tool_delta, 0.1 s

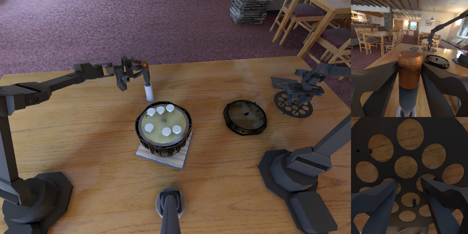R 593 618 536, 0 100 0, -99 0 12, 35. L -136 460 615, 97 8 23, 24 -4 -97, 31. Head -6 54. Camera 659, 0 81 59, 100 0 0

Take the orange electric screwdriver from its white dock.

R502515478500500488498 L531500498500501500495
